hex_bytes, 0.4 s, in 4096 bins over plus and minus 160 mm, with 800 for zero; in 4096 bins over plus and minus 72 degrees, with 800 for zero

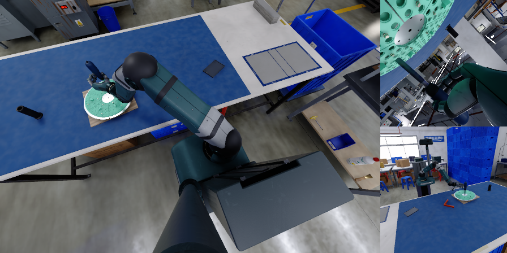R -512 559 527, -38 0 92, -92 1 -38, 24, tips 16 29 123, 21 68 125, 4 68 124. Base. Camera 725, 0 93 36, 100 0 0

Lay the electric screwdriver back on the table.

800800800800800800E81800800800800800800800800800800800800
